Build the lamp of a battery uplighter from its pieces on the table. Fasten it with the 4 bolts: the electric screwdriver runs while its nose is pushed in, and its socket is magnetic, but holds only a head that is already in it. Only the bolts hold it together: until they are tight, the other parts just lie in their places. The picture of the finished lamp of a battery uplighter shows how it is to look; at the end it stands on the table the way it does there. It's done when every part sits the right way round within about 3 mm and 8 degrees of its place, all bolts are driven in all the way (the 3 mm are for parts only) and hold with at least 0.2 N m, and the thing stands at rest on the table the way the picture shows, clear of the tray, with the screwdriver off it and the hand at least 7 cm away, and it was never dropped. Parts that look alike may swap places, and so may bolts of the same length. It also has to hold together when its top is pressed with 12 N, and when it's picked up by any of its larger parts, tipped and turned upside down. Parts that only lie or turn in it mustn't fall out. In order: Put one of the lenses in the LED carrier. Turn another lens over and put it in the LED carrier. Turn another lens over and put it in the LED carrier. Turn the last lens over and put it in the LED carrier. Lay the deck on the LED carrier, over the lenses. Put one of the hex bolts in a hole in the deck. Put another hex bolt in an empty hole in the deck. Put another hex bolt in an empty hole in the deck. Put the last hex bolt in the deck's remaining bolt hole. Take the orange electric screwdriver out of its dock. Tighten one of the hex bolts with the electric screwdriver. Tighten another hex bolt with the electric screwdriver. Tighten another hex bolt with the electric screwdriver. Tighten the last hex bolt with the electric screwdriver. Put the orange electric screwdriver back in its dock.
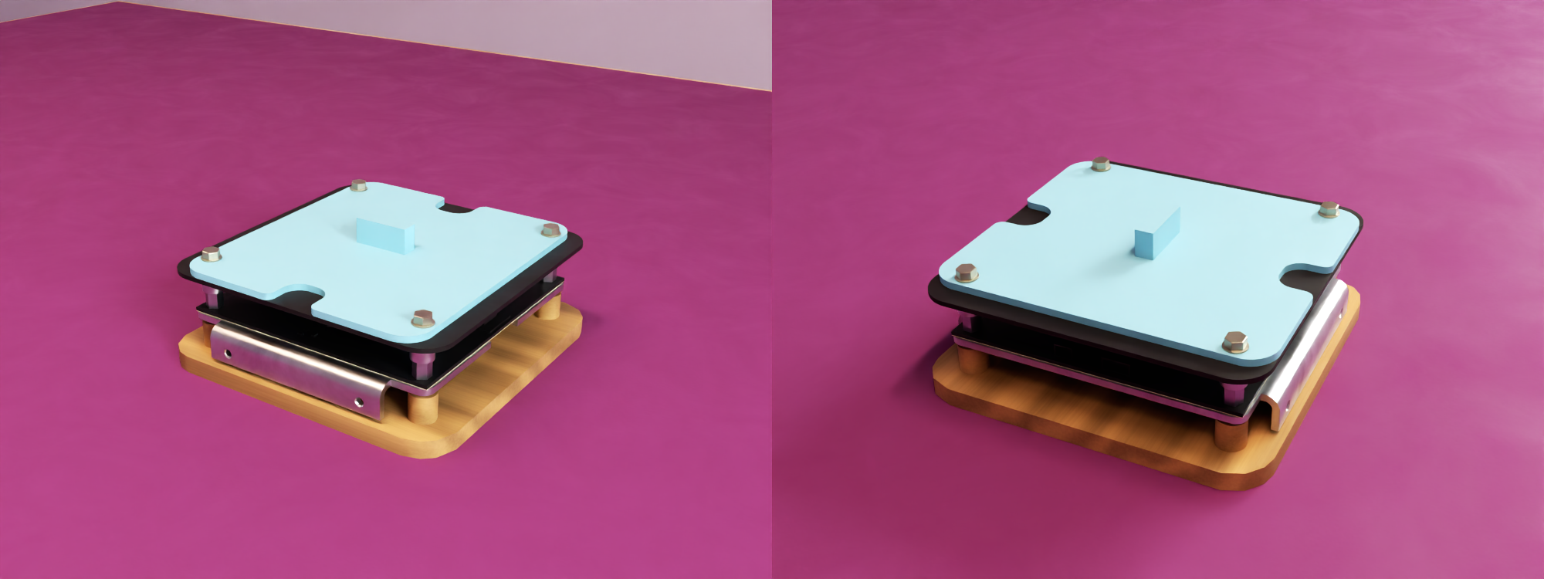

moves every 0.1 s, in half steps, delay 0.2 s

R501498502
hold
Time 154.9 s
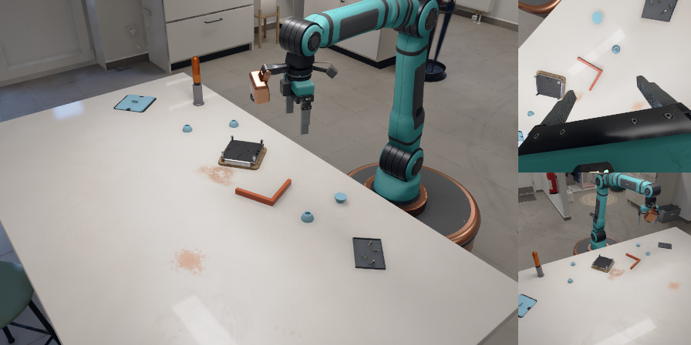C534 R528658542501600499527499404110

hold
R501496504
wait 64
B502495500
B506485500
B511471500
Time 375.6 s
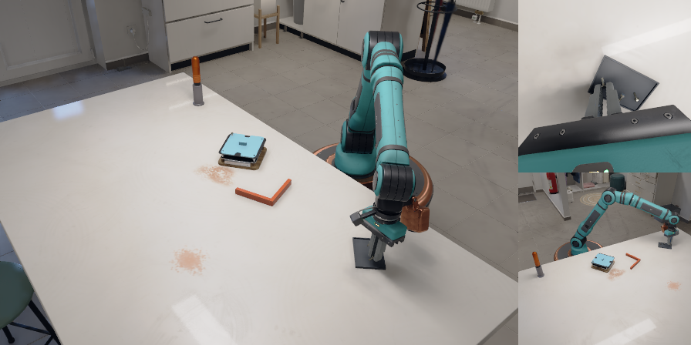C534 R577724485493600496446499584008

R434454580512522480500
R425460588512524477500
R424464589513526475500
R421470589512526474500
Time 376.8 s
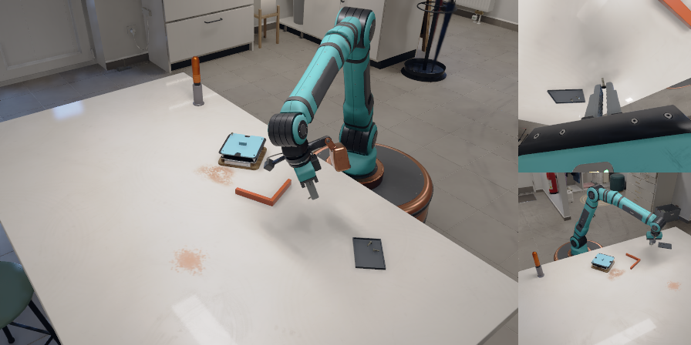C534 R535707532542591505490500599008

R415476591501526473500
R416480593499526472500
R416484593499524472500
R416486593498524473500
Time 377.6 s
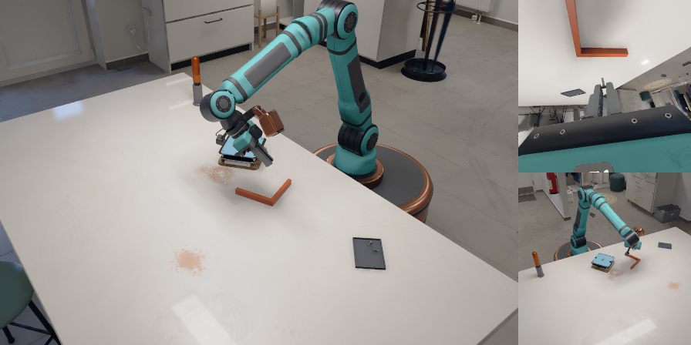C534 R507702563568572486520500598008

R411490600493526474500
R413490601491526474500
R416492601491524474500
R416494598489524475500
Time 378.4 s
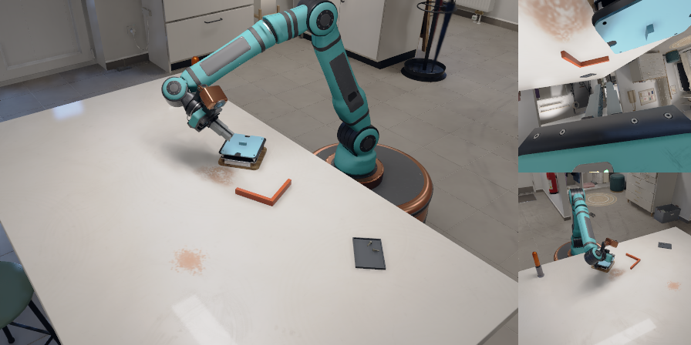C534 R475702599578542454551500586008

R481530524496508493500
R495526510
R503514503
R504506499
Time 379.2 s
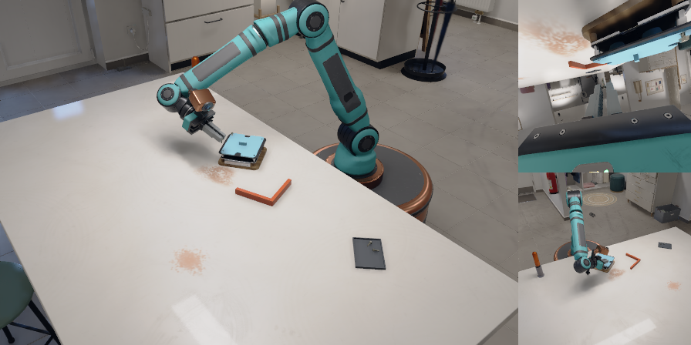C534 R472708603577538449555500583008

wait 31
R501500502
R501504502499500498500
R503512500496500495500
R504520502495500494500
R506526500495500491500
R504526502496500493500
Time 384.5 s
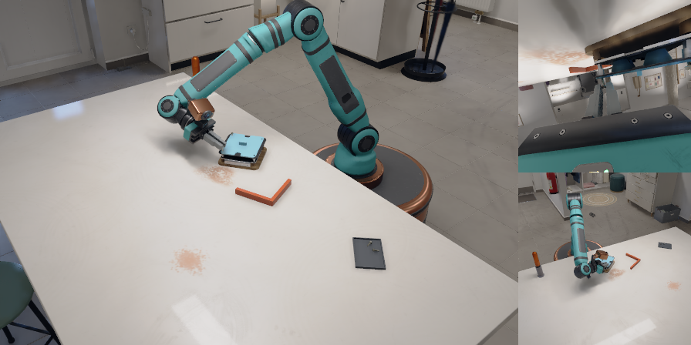C534 R472716603579531448555500583008

hold
hold
hold
hold
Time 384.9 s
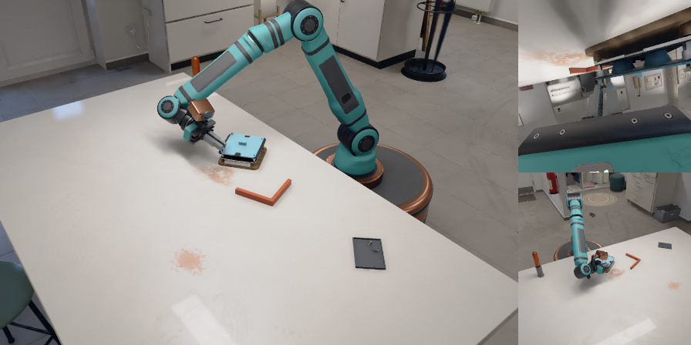C534 R472716603579532448555500583008

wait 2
R501496502
R502494499
hold
R502498499
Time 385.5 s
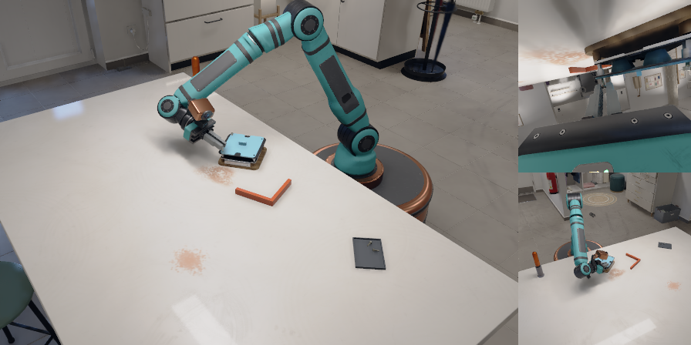C534 R472715603579532448555500583008

R501502502
R501504502
R501504502
R501498502
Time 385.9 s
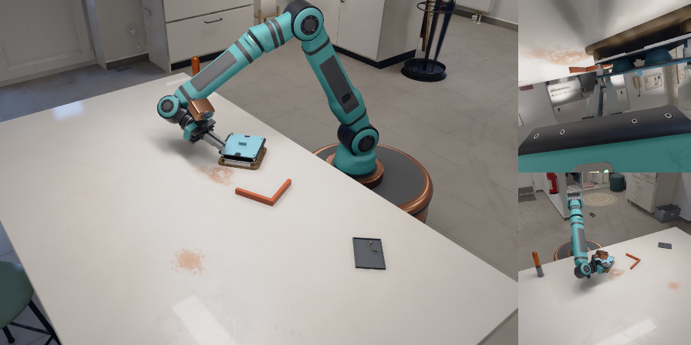C534 R472716603579531447555500583008

hold
hold
hold
hold
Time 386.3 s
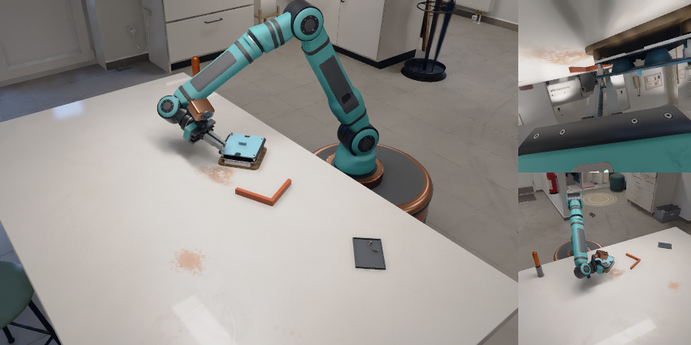C534 R472716603579531448555500583008

hold
R501496502
hold
R503494500
R504496502
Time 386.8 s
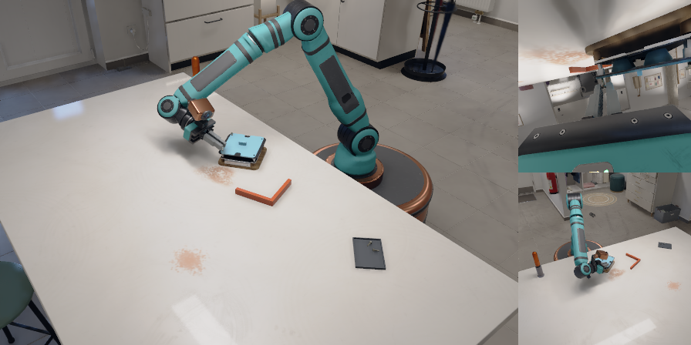C534 R472715603579531448555500583008

R504498502
R503502503
R501504502
R501506502
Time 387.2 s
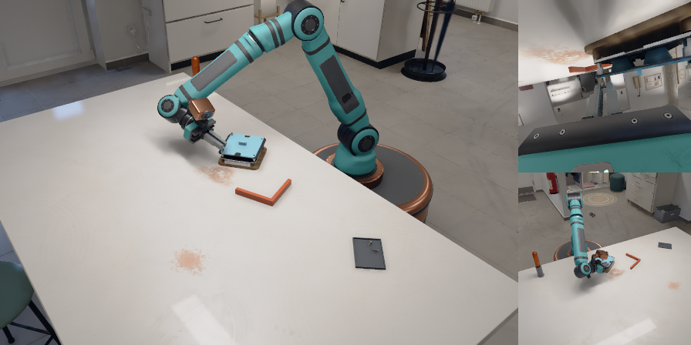C534 R472715603579532448555500583008

R501498502
hold
hold
hold
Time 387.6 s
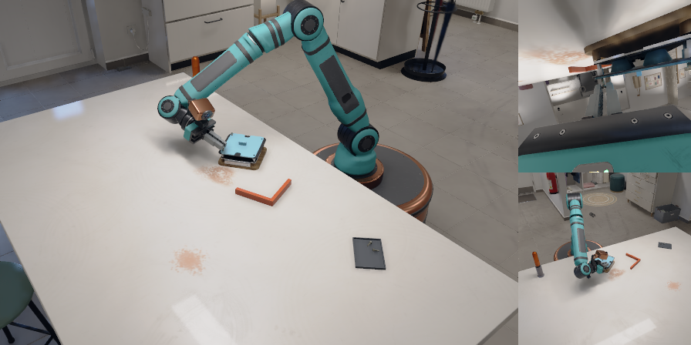C534 R472716603579531447555500583008

hold
hold
hold
R501494502
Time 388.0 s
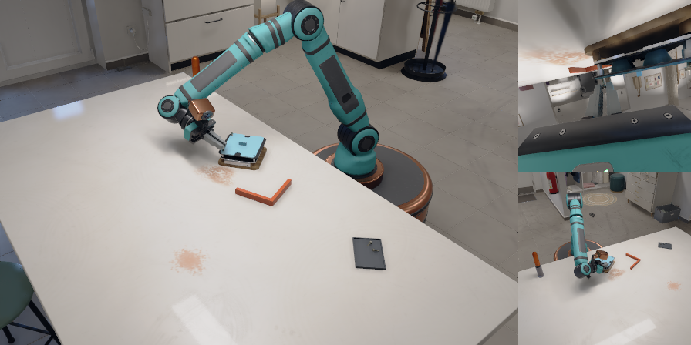C534 R472716603579532448555500583008

hold
R500494500
R498496501
R498500501
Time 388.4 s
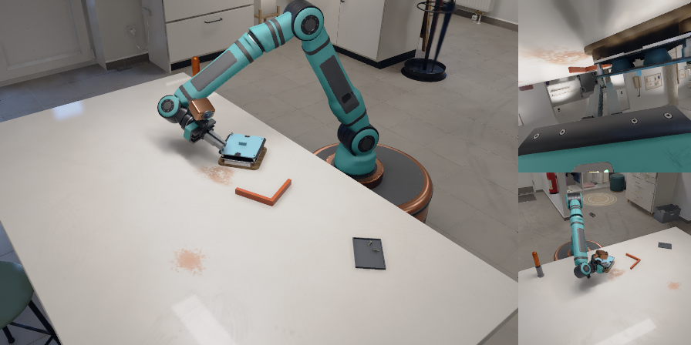C534 R472715603579532448555500583008

R501504502
R501506502
R501504502
R501504502
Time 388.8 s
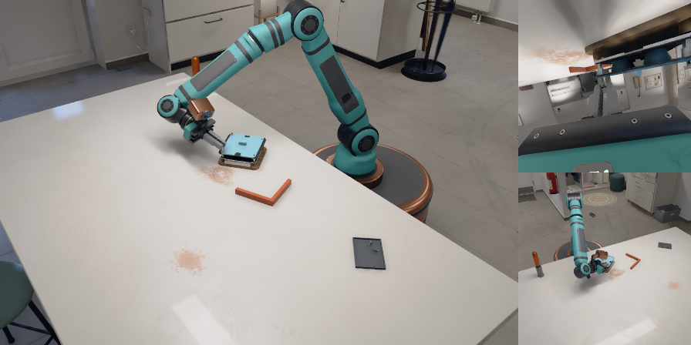C534 R472716603579531448555500583008

R501504502
hold
hold
hold
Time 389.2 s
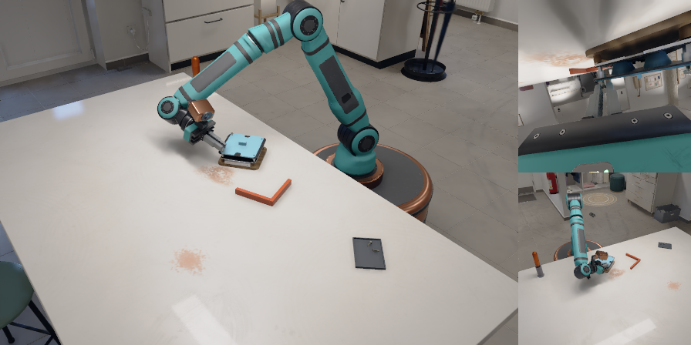C534 R472717603579532448555500583008

hold
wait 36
R501498502500500500515
R501498502500500500508
hold
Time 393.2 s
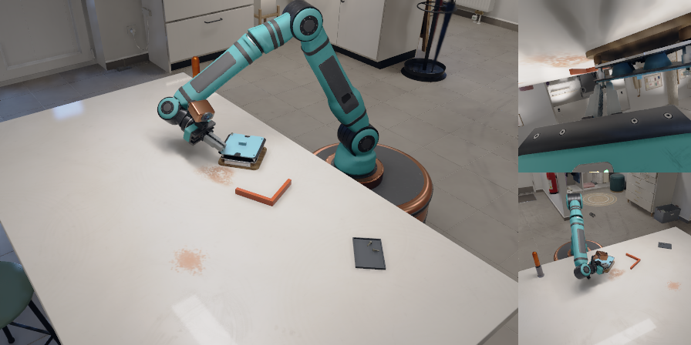C534 R472717603579532448555500583010

hold
R503496500
R503492500
R503484500
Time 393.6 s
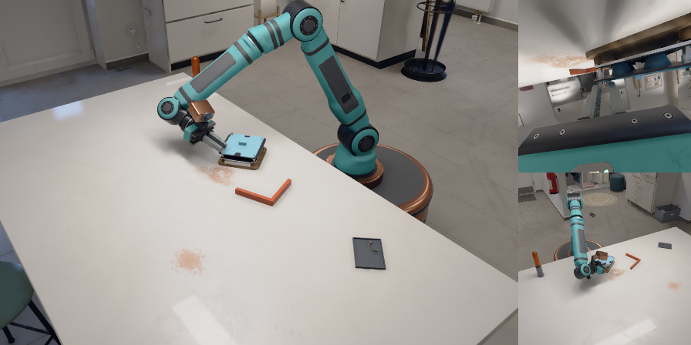C534 R472717603579532448555500583016

R503472500
R509460495500498503500
R520450483502494506500
R537450466506488510503
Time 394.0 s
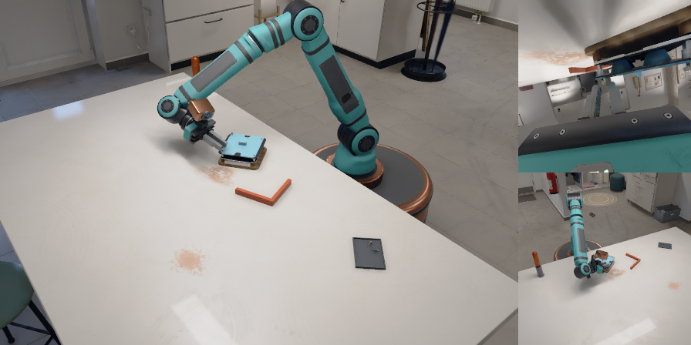C534 R472714603579532448555500583016

R555458450510480515500
R572474436511474519496
R585486424511470525500
R593496421511470528500
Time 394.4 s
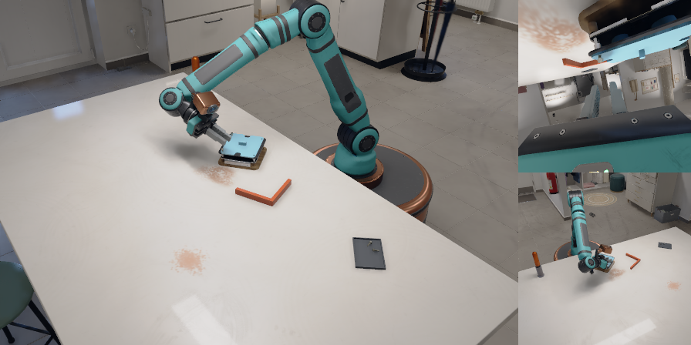C534 R479707597581539456548499588019

R594500419511468528500
R591502422509468529500
R590502420506468529500
R590502420505468530500
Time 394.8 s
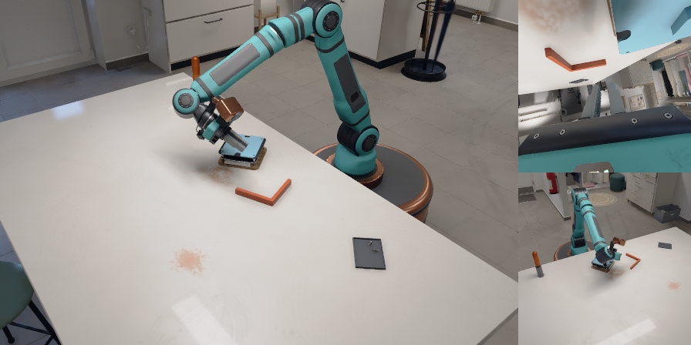C534 R497706580579557478527499596015

R590504420503468529500
R591508419502468530500
R591510419502468530500
R591510419499468530500
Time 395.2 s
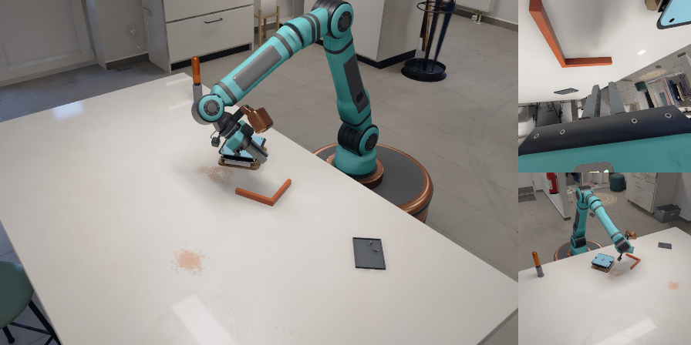C534 R511707567571570493510499599015

R593508418498468528500
R593508418496470530500
R593510418495470531500
R591512419493470529500
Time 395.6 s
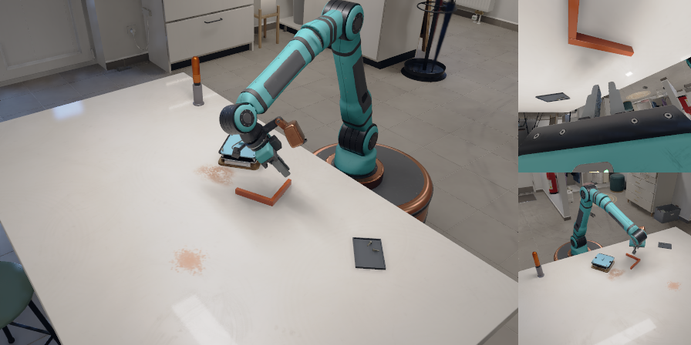C534 R527709551557582507490499599015

R591514422492468528500
R590516423489468528500
R591516425489468528500
R591516425487468527500
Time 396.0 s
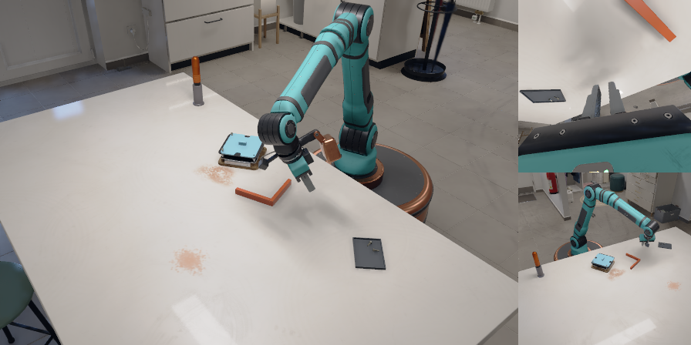C534 R544712536539591513471499596015

R591518422485468526500
R590518420484468524500
R588520422484470524500
R585522424484470524500
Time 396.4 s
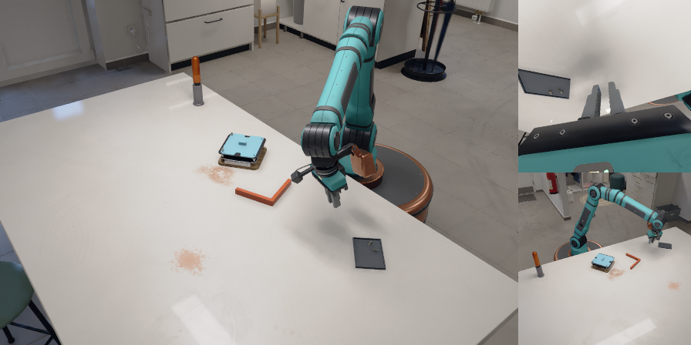C534 R560716522520597512452499588015

R582528430483472523500
R571534439483476517500
R556536455486482512500
R536532472491488508500
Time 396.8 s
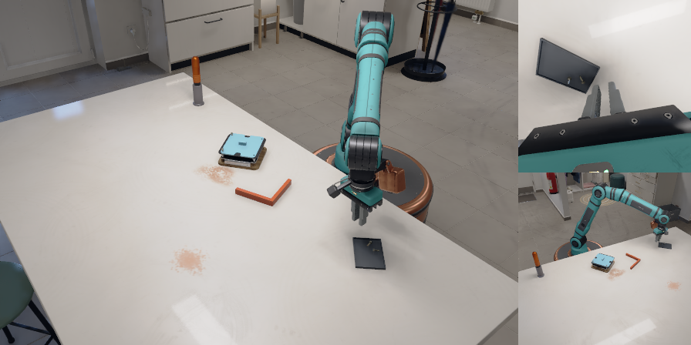C534 R575721508504600505437498578015

R518524487
R507514496
hold
hold
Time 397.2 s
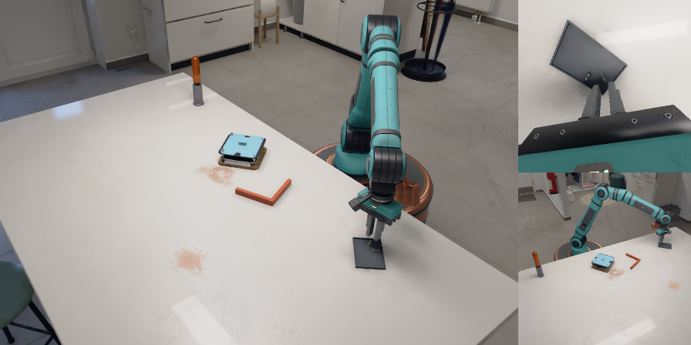C534 R581726503499600501432499573015

hold
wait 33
R501498502500498500500
R498502501500494500500
R496504501500492500500
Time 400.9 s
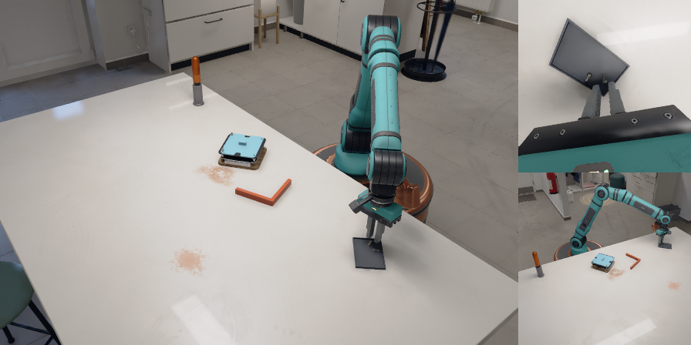C534 R581727503499600500432499573015

R496506501500492500500
R497506503500494500500
R500508503
R500508503
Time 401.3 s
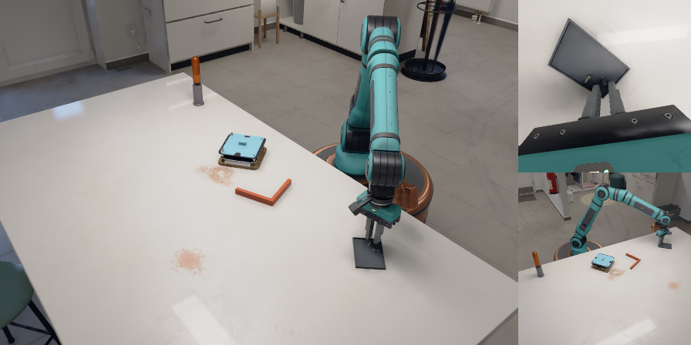C534 R580728502499600501428499570015

R501506502
R501504502
R501506502
R501496502
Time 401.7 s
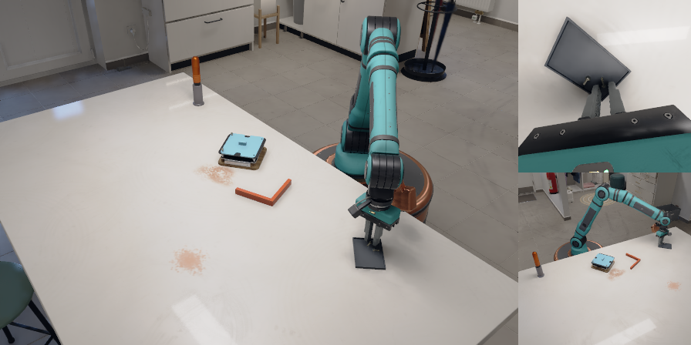C534 R580730502499600501428499569015

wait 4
R501496502500500500485
hold
hold
hold
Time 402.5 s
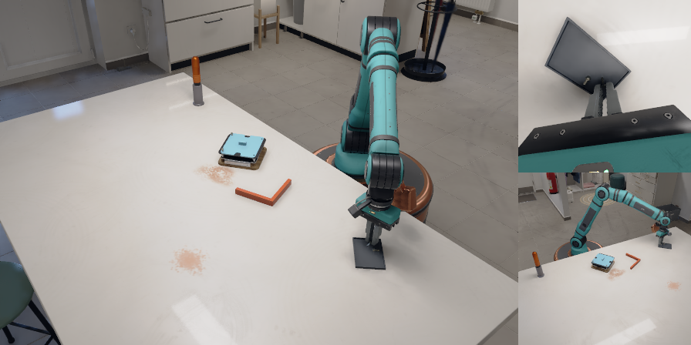C534 R580730502499600501428499569008

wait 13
R500494503
R501488504
R501476504
R501464507500502500500
R495454515503508497500
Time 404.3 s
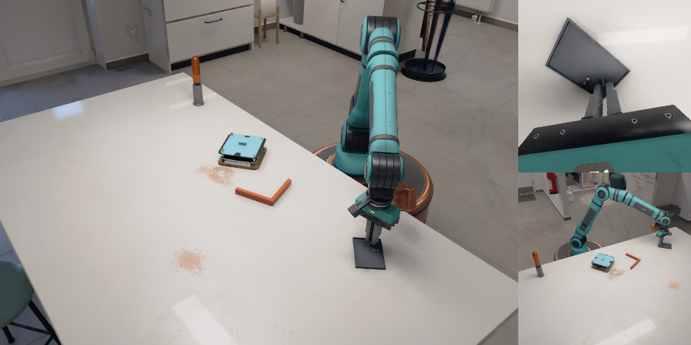C534 R580727503499600501428499569008

R487450527505516496500
R477450541508524491500
R470454554509532489500
R467462563511538485500
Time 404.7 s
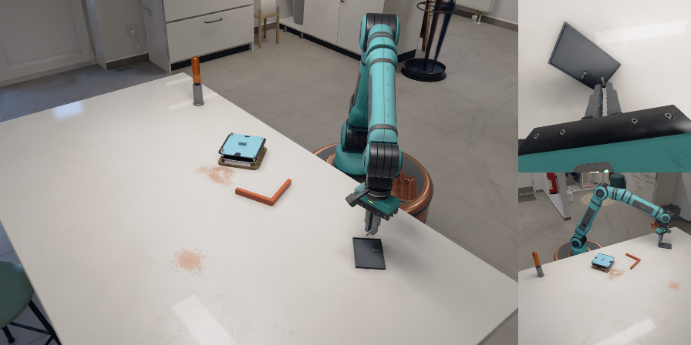C534 R578720507502600503434499575008

R466468568510540484500
R465472570510540484500
R462472569508540482500
R458476568508542482500
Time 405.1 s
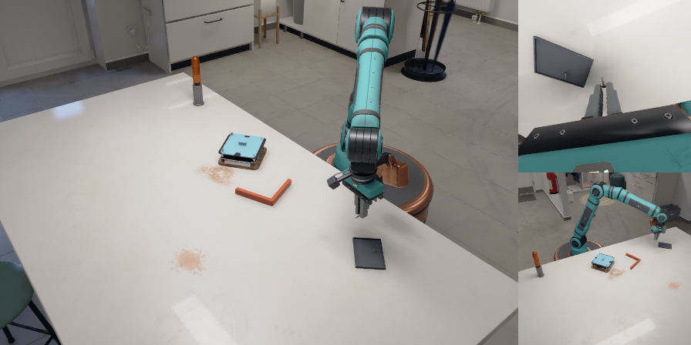C534 R572715518513599507454500589008

R455478565507542481500
R458480565507542481500
R461478565504540480500
R462480569503540482500
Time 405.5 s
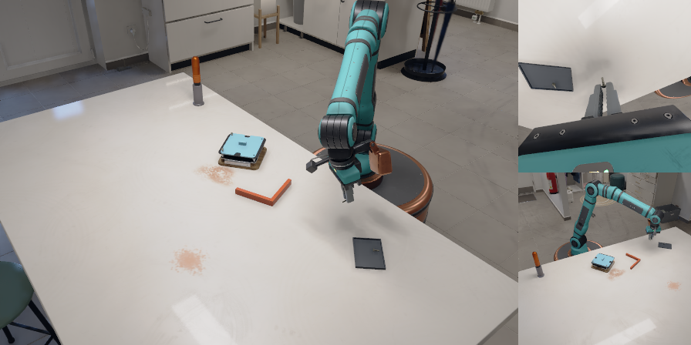C534 R564711530527596507478499598008

R461482571501540483500
R459484569500540482500
R458484568500540482500
R455484567499540480500
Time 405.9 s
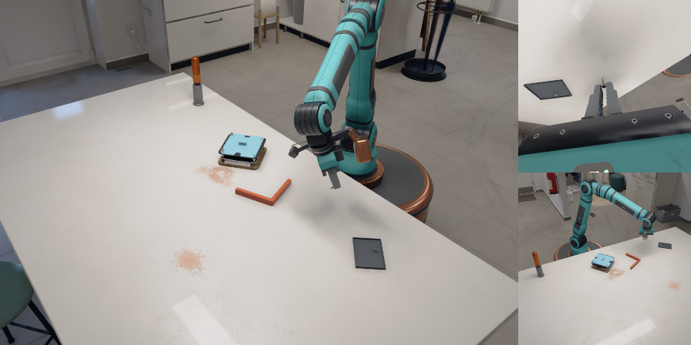C534 R556708542539592499503499600008

R454484569497542481500
R454484569494542481500
R456486569493542482500
R459486569493540482500
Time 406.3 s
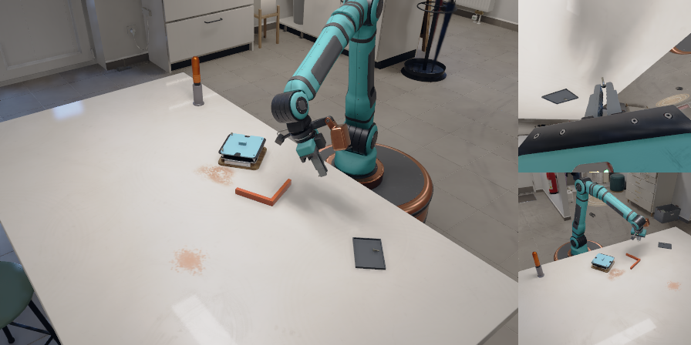C534 R547706556549586484532499595008

R459486569491540484500
R456486569491540484500
R455486570490542485500
R455488570488542486500
